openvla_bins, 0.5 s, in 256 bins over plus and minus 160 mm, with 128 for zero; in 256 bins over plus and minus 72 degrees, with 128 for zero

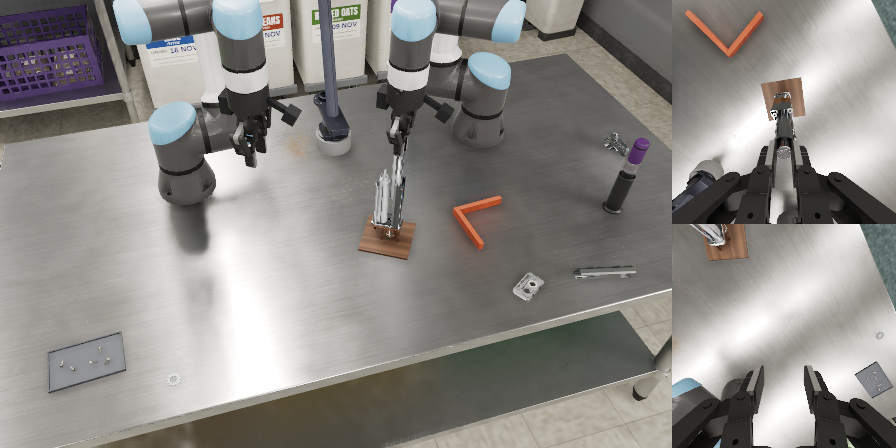R -154 -143 1117, 0 69 72, -33 68 -65, 40. L 134 -168 1206, 0 69 72, -41 65 -63, 14. Camera 1043, -1 -70 -72

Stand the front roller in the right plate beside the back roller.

128 128 128 128 128 128 120 128 135 135 128 128 128 0
